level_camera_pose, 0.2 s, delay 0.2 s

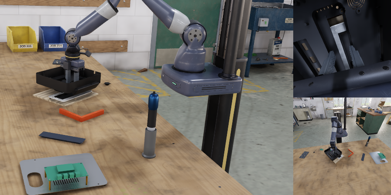R -306 614 1856, -1 100 1, 83 1 -55, 37. Base. Camera 664, 3 33 94, 100 -8 0
R423653714499600501583501445037 B500500500

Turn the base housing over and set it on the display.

R422655705500600501584501445055
